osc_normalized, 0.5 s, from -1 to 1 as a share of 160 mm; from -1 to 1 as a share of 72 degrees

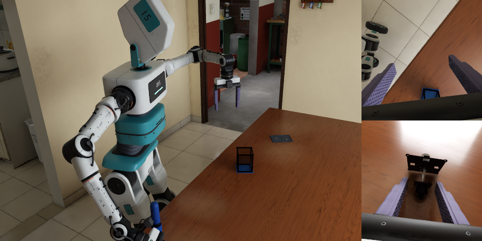R 453 -610 788, 85 4 -52, 5 -100 0, 56. L 410 318 1000, 0 0 -100, 86 50 0, 109. Base. Camera 730 -1374 1700, -30 86 -41, 95 31 -5

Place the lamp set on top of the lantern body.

[0.055, 0.006, -0.029, 0.000, 0.000, 0.000, 0.75, 0.000, 0.000, 0.000, 0.000, 0.000, 0.000, -0.71, 0.000, 0.000, 0.000]
